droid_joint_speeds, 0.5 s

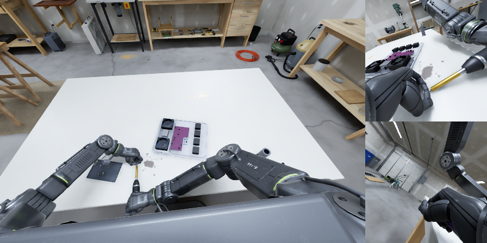R joints 41 2 -121 78 58 20 -7, 168 222 771, -20 63 -75, 0 76 64, 0, tips 30 55 85, 17 32 57, 5 30 59, -7 24 57, -18 23 57. L joints 20 43 -45 77 94 -69 -63, 372 212 757, -38 -10 -92, -24 97 -1, 0, tips 15 -34 89, 16 -45 91, 6 -37 55, -9 -35 49, -18 -34 45. Torso joints 793. Base. Head -6 54. Camera 125 -6 1453, 58 -6 -81, -10 -99 0

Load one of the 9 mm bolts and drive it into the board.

[0.03, -0.02, -0.03, -0.04, -0.01, 0.03, 0.06, 1.00, 0.000, 0.000, 0.000, 0.000, 0.000, 0.000, 0.000, 0.000, 0.000, 0.000, 0.000, 0.000, 0.000, 0.000, 0.000, 0.00, -0.01, 0.00, -0.01, 0.00, 0.00, -0.01, 1.00, 0.000, 0.000, 0.000, 0.000, 0.000, 0.000, 0.000, 0.000, 0.000, 0.000, 0.000, 0.000, 0.000, 0.000, 0.000, 0.000, 0.000, 0.000, 0.000, 0.00, 0.00]
